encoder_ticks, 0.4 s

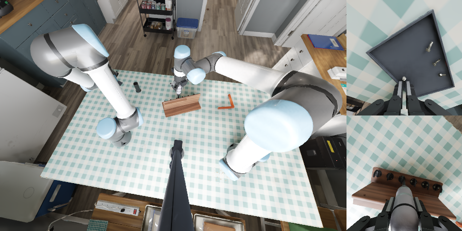R joints 39 15 98 113 91 2, 420 44 186, 2 1 -100, 61 -80 0, 35. L joints -39 22 128 171 91 3, 560 657 33, 28 25 -93, -66 75 0, 5. Camera -100 9 842, 42 6 -91, 15 -99 0
2495,2214,3161,3336,3079,2071,35,1607,2295,3504,3997,3087,2078,5

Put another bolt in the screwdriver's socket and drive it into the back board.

2495,2214,3163,3339,3079,2071,26,1607,2300,3505,4005,3086,2078,8
